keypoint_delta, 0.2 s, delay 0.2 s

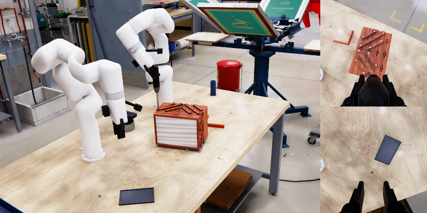R -210 617 1230, 0 100 0, 43 0 -90, 34. L -61 510 1629, 53 85 -7, -13 0 -99, 32. Camera 907, -3 39 92, 100 7 0

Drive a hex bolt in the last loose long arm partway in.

R500500500 L499500501504501533496501470
